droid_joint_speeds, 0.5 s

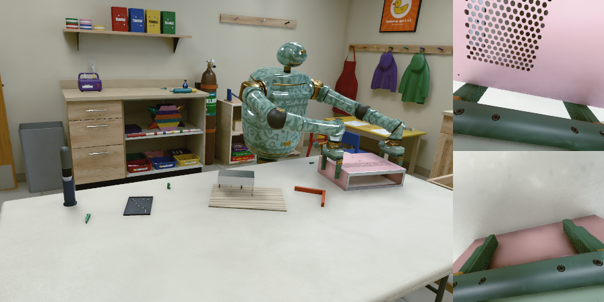R joints 88 20 -94 90 -132 98 152, 503 -60 49, 0 0 -100, -94 35 0, 110. L joints 78 29 -69 63 102 -108 -46, 620 251 51, 0 1 -100, -94 35 0, 110. Torso joints 260. Base. Camera 1434 -1352 600, -77 56 -30, 58 82 4

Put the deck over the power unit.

[0.06, 0.00, 0.02, 0.02, 0.03, 0.06, -0.02, 0.00, 0.05, 0.02, 0.00, 0.04, 0.07, -0.08, 0.07, 0.00, 0.001, 0.000, 0.000, -0.002]
